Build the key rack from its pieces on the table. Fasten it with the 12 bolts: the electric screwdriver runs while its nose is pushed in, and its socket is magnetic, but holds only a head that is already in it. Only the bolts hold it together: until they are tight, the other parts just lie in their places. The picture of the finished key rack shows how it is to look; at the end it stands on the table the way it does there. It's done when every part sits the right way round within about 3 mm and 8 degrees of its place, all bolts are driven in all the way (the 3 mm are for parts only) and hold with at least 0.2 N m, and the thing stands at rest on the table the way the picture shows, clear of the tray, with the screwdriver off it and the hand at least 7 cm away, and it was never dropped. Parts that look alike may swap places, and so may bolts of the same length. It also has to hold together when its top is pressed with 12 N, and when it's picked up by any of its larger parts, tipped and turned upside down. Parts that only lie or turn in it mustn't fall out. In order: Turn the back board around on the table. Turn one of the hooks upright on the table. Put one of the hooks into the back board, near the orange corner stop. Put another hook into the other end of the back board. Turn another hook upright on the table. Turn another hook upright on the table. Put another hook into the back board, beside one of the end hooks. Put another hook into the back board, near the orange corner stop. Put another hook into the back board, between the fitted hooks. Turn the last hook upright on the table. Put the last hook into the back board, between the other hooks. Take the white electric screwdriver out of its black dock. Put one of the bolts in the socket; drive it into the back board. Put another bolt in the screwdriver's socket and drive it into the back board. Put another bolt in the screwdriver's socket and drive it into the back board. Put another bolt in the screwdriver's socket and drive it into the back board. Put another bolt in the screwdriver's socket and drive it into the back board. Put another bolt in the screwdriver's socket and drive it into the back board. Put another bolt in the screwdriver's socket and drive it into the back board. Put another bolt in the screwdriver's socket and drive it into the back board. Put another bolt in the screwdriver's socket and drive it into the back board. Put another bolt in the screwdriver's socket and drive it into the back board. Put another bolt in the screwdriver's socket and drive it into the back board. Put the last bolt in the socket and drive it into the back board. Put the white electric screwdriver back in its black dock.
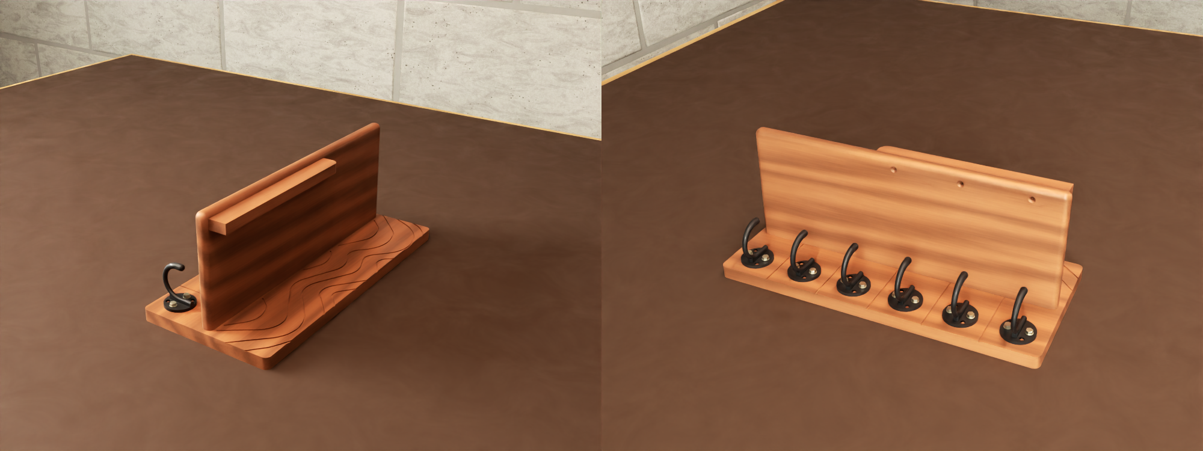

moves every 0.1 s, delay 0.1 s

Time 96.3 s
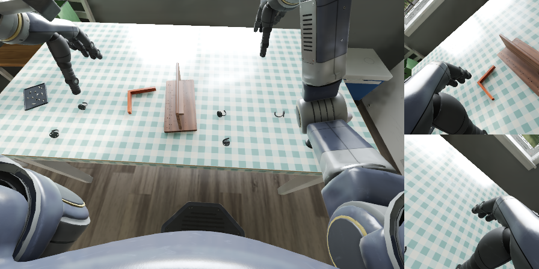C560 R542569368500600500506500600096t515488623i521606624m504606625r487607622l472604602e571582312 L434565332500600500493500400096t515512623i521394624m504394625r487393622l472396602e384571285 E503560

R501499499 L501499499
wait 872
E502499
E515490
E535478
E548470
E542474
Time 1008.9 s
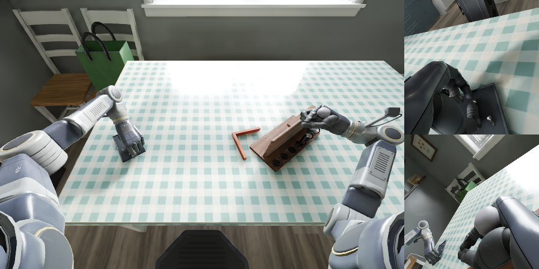C553 R583603345401506485485498599000t515522624i521527614m507542575r490538574l478537573e592618266 L428649339495598480433512574002t517465606i518440608m507456574r490460566l479461560e403585300 E500553

R504500497 Lt500503503
R502500498
R499500500 Lt500504503
R498501501 Li500499500
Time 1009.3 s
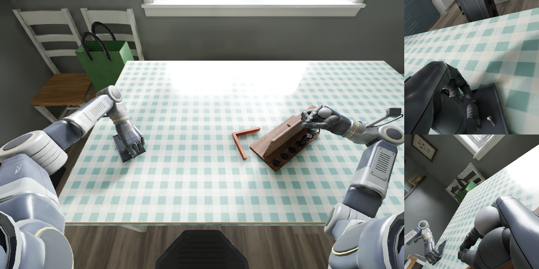C553 R584603345401506485485498599000t515522624i521527614m507542575r490538574l478537573e592618266 L429649339495598480433512574003t517465606i518440608m507456574r490460566l479461560e403585300 E500553

R498502500
hold
hold
hold
Lt501504503
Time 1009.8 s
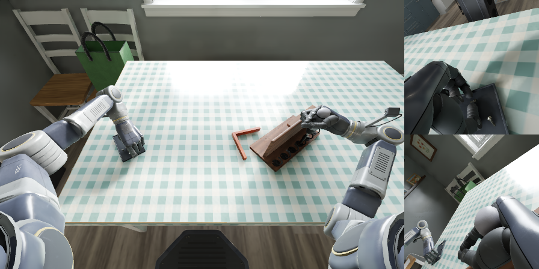C553 R583603345401507486485499599000t515522624i521527614m507542575r490538574l478537573e592618266 L429649339495598480433512574003t518466606i518440607m507456574r490460566l479461560e403585300 E500553

hold
hold
Li499499501
L499503498t500505504
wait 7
R499499499
R500497499 Lt501506503
R500496499
R500494499
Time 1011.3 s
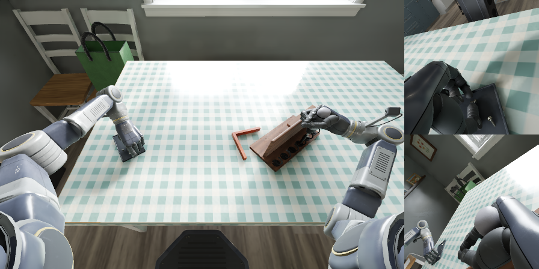C553 R583603345401506485485499599000t515522624i521527614m507542575r490538574l478537573e592618266 L428649339495598480433511574003t518466606i518440608m507456574r490460566l479461560e403585300 E500553

Lt500505502
hold
R499498499 Lt500506502
Lt500502501i500501500
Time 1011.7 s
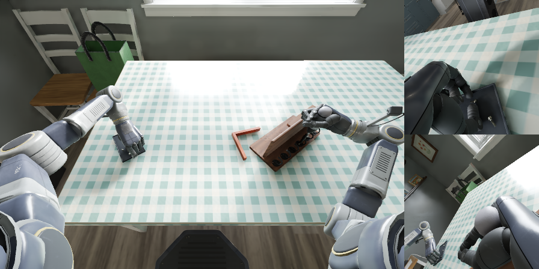C553 R583602345401505485485498599000t515522624i521527614m507542575r490538574l478537573e592618266 L428649339495598480433512574004t518467605i518440608m507456574r490460566l479461560e403585300 E500553

Lt500499500i501503499m500500497r500499498l500500497
Lr500500497l501500497
Rt510527492 Lt500498500i500502499m500500497r500500497
Lt500500501i499497501m500500502r500500502l500500502
Lt500501502i499497501r500500502l500500502
Lr500500502
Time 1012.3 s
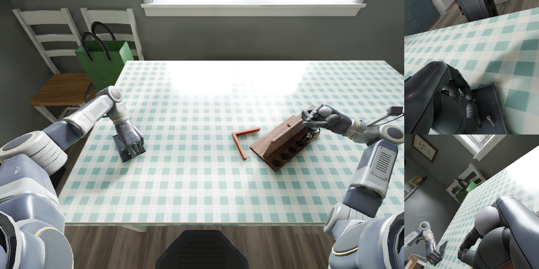C553 R583602345401505485485498599000t516521624i521527614m507542575r490538574l478537573e592618266 L428649339495598480433512574000t518465604i519442607m507456572r490460563l479461558e403585300 E500553

Lt500502503i500498501r500500501l500500501
Li500498501
Lt500503503
hold
Li499498501
Lt500504503
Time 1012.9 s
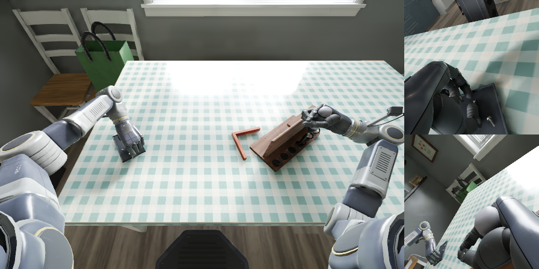C553 R583602345401505485485498599000t516521624i521527614m507542575r490538574l478537573e592618266 L428649339495598480433512574002t518465606i518440608m507456574r490460566l479461560e403585300 E500553

hold
Rt509527492
hold
hold
Lt499505503
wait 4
Lt499505503
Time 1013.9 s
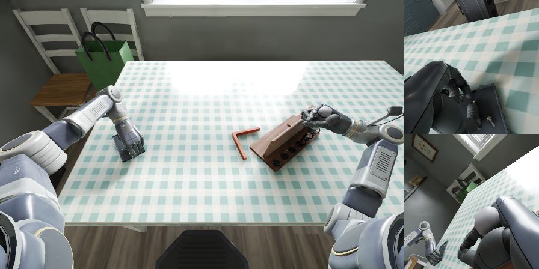C553 R583602345401505485485498599000t516521624i521527614m507542575r490538574l478537573e592618266 L428649339495598480433512574002t518465606i518440608m507456574r490460566l479461560e403585300 E500553

Lt499506503
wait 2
L500500499
hold
L499501499t500506502i500499500
Lt499504502i500501500
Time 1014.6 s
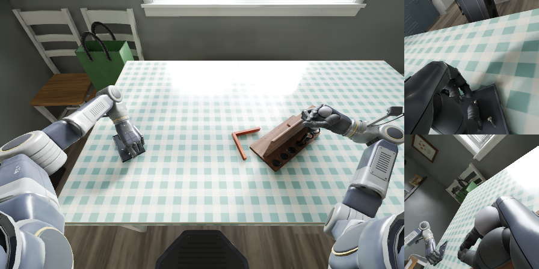C553 R583602345401505485485498599000t516521624i521527614m507542575r490538574l478537573e592618266 L428649339495598480433512574005t517468607i518439608m507456574r490460566l479461560e403585300 E500553

R499499499
R498500499 L499504499t499504502i500501500
R499501499 Lt499503501
R500502499 L499501499t500503501
R500502500
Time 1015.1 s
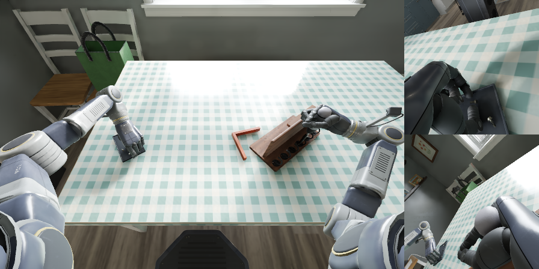C553 R583602345401505485485498599000t516521624i521527614m507542575r490538574l478537573e592618266 L428649339495598480433512574005t517468606i518439608m507456574r490460566l479461560e403585300 E500553

R497501501 Lt500502500
R496500501
R497500499 Lt500501500
R499500498 L500501499t500500499i500501499
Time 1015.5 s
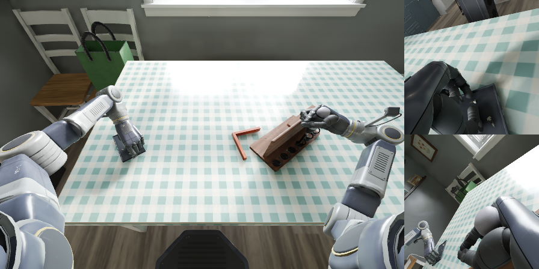C553 R583603346401506485485498599000t516521624i521527614m507542575r490538574l478537573e592618267 L428649339495598480433512574006t517469606i518439608m507456574r490460566l479461560e403585300 E500553

R502500496
R503500495
R501500496
R498500499
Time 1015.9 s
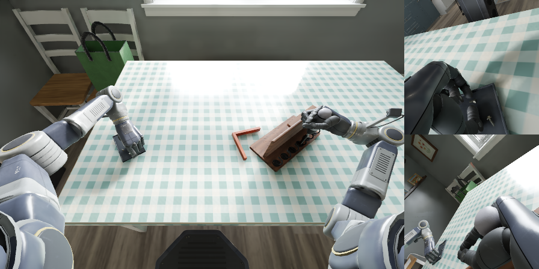C553 R584603344401506485485498599000t516521624i521527614m507542575r490538574l478537573e592618266 L428649339495598480433512574006t517469605i518440607m507456574r490460566l479461560e403585300 E500553

R497500502
R497500504
hold
R502498499 Li500500501
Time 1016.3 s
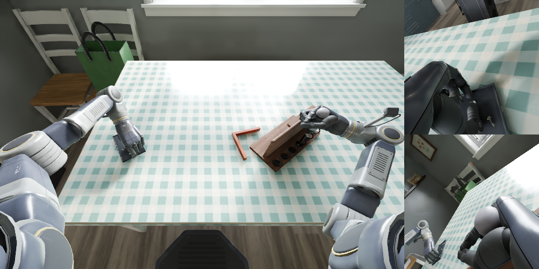C553 R583603345401506485485499599000t516521624i521527614m507542575r490538574l478537573e592618266 L428649339495598480433512574006t517469605i518440607m507456574r490460566l479461560e403585300 E500553

R504498497
R503498497
R499498498 Lt500498500i500499500
R497499499
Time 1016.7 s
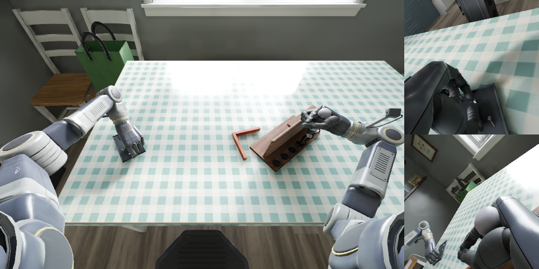C553 R584603345401505485485499599000t516521624i521527614m507542575r490538574l478537573e592618266 L428649339495598480433512573006t517469605i518440608m507456574r490460566l479461560e403585300 E500553

Lt500498500
R499500499 Lt500499501
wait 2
R499499499 L500503498
Lt500500501
hold
